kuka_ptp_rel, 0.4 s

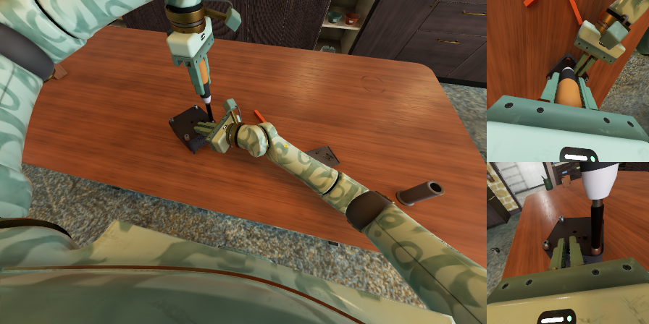R joints 57 3 -69 87 -133 32 -21, 481 229 94, 22 94 -28, 97 -22 1, 9. L joints 103 42 -74 100 142 -134 18, 522 208 220, 0 0 -100, -100 0 0, 34. Torso joints 225. Base. Head 14 60. Camera 180 16 481, 48 12 -87, 24 -97 0

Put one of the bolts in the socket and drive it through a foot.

R: PTP_REL {A1 0.02, A2 0.00, A3 -0.01, A4 -0.04, A5 0.07, A6 -0.02, A7 -0.03}
R: GRIP(9.5)
L: PTP_REL {A1 -0.21, A2 0.02, A3 0.04, A4 0.09, A5 -0.23, A6 0.12, A7 -0.06}
L: GRIP(0.4)
